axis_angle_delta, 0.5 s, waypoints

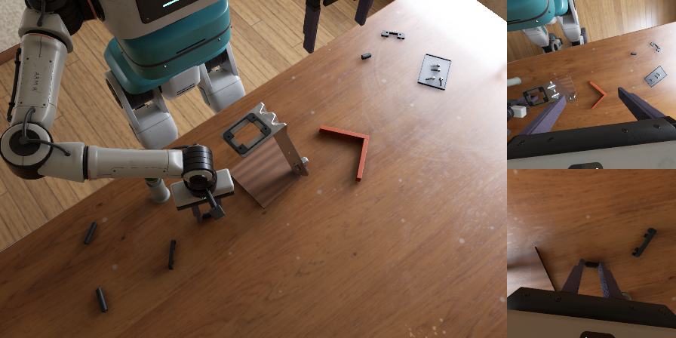R 454 -164 778, -1 0 -100, -27 -96 1, 36. L 376 230 1097, 0 0 -100, 0 100 0, 128. Base. Camera 868 -302 1828, -38 25 -89, 55 83 0

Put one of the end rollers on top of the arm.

right position: 0.0 0.0 0.0; gripper: 2.8
left position: 0.0 0.0 0.0
base: 0.0 0.0 0.0
